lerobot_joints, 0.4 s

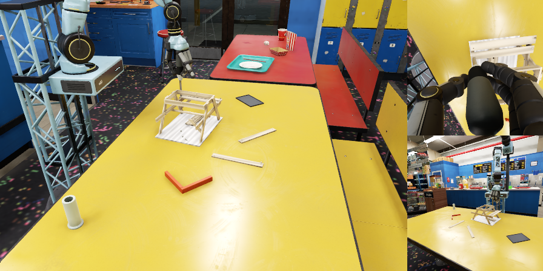R joints -42 12 -25 133 5 34 37, 490 137 245, 4 -3 -100, 92 -40 5, 23, tips 0 -20 175, 30 19 177, 0 26 178, -30 107 171. Torso joints 510. Base. Camera 826 -1326 729, -12 86 -49, 99 14 -1
{"j1.pos": -41.8, "j2.pos": 12.1, "j3.pos": -24.7, "j4.pos": 133.4, "j5.pos": 4.9, "j6.pos": 33.6, "j7.pos": 37.3, "grip.pos": 15, "thumb_x.pos": 0.0, "thumb_y.pos": -20.4, "thumb_z.pos": 175.4, "index_x.pos": 30.3, "index_y.pos": 19.2, "index_z.pos": 176.9, "middle_x.pos": 0.0, "middle_y.pos": 26.0, "middle_z.pos": 177.8, "ring_x.pos": -30.3, "ring_y.pos": 107.5, "ring_z.pos": 170.7, "t1.pos": 510.1, "forward.pos": 0.0, "left.pos": 0.0, "turn_left.pos": 0.0}

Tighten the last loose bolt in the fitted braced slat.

{"j1.pos": -43.5, "j2.pos": 12.5, "j3.pos": -26.1, "j4.pos": 133.2, "j5.pos": 5.1, "j6.pos": 34.0, "j7.pos": 45.2, "grip.pos": 5, "thumb_x.pos": 0.0, "thumb_y.pos": 3.8, "thumb_z.pos": 165.1, "index_x.pos": 30.3, "index_y.pos": -1.7, "index_z.pos": 168.1, "middle_x.pos": 0.0, "middle_y.pos": 5.4, "middle_z.pos": 170.1, "ring_x.pos": -30.3, "ring_y.pos": 107.7, "ring_z.pos": 170.6, "t1.pos": 510.2, "forward.pos": 0.0, "left.pos": 0.0, "turn_left.pos": 0.0}
